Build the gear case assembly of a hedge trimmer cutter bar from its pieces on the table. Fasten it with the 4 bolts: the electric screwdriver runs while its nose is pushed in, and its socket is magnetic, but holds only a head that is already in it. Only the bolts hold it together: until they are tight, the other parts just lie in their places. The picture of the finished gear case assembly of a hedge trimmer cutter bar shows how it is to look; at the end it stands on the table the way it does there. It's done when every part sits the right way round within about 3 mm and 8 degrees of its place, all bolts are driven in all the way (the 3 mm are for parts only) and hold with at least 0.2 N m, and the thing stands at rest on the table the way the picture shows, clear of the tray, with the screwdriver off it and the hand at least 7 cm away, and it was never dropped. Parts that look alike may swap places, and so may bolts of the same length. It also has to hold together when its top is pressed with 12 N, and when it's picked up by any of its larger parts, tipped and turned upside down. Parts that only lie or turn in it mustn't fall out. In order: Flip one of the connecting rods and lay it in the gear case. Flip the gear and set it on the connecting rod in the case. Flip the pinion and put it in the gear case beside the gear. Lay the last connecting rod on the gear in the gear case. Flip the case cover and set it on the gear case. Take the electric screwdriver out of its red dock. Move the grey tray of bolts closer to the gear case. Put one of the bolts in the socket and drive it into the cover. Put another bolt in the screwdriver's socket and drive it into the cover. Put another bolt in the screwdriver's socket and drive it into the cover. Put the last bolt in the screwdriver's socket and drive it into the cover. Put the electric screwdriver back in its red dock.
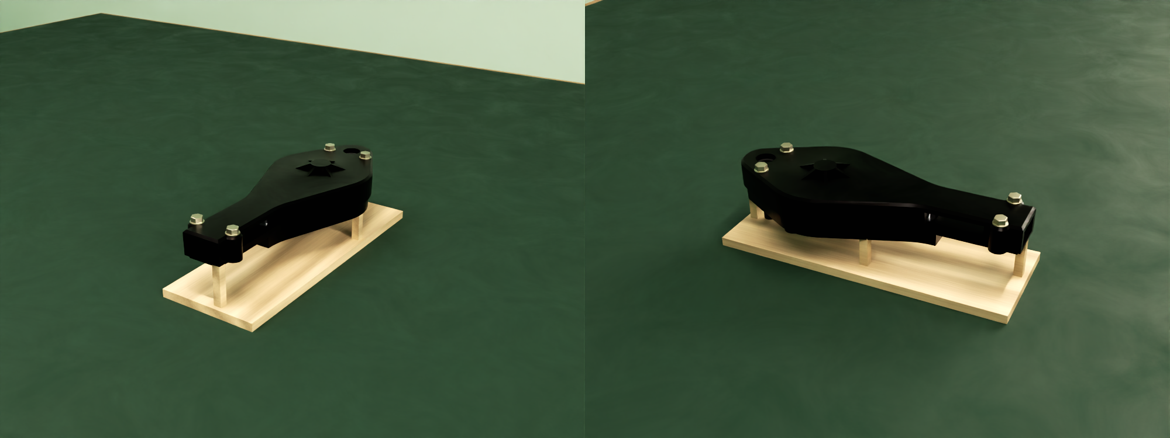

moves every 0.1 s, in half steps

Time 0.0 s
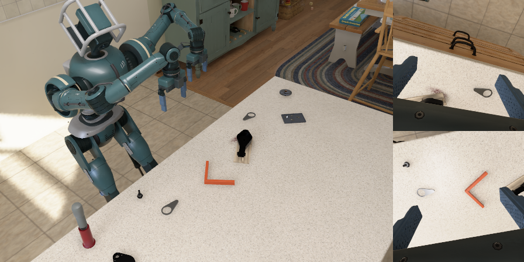C538 R473712563499600499562502579110e410684531 L495737663499600500559500581110e461681731

hold
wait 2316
R499504497500502500500
R497514489500508500500e489496491
R495530478500518500494e478490482
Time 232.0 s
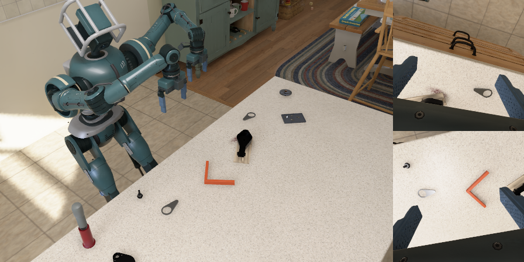C538 R473714561499600499565502576110e409684530 L495737663499600500559500581110e461681731

R491546466500528500500e469492471
R489558458503536499492
R489564453503538499500
R490568451500540500495
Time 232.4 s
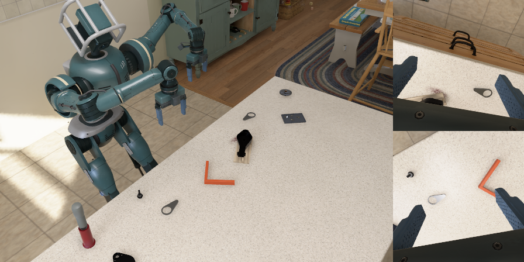C538 R471726552499600500582501557095e403686523 L495737663499600500559500581110e461681731

R491568454500540500500
R491566454501538498496
R492566452503538499500
R492564452502540501495e477524476
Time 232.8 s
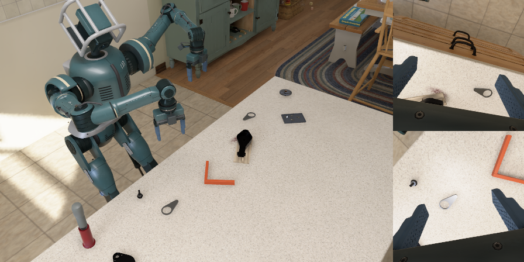C538 R469738543499600501593500536090e398693516 L495737663499600500559500581110e461681731

R491566454500540500500
R491566454500540500496
R492564452500540500500
R494564449501540498495
